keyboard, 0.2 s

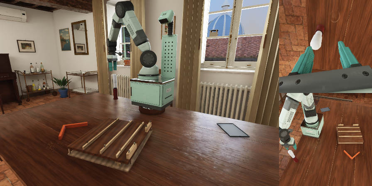R -236 121 1348, 0 100 0, -35 0 -94, 60. Camera 406, 0 24 97, 100 1 0

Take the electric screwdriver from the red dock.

> d4 f12 w22 q4
